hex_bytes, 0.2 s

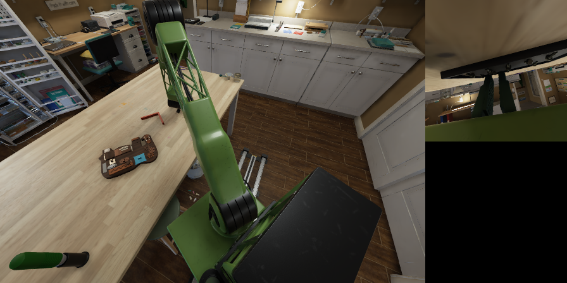R -227 699 998, 5 54 84, -100 0 6, 12. Base. Camera 710, 0 78 63, 100 0 0

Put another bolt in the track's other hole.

8007FF8007E88017F1FFF800800800
